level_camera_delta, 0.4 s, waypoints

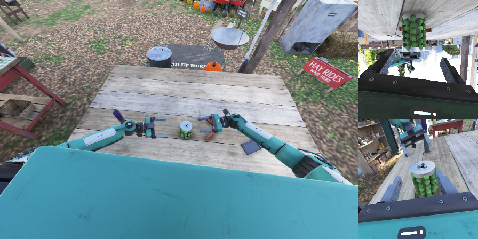R 132 648 363, -99 15 -5, -5 1 100, 73. L -89 661 352, 91 36 21, -15 -20 97, 98. Base. Camera 788, 0 85 53, 100 0 0

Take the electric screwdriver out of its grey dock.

R529532471501536498526 L443449509523520538494 B500500500
